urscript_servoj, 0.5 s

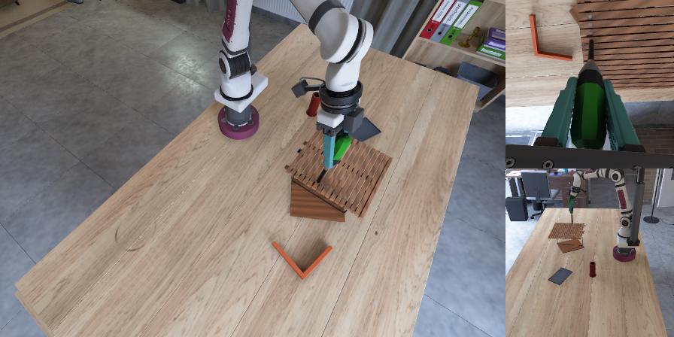R joints 24 11 93 -14 70 -35, 405 -161 306, 28 -5 -96, 18 98 1, 31. Camera 410 -489 725, -28 41 -87, 82 57 0
servoj([0.4186, 0.1988, 1.6181, -0.2526, 1.2234, -0.6079])
rq_move(157)

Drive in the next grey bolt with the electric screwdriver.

servoj([0.4188, 0.1977, 1.6166, -0.2534, 1.2263, -0.6088])
rq_move(254)
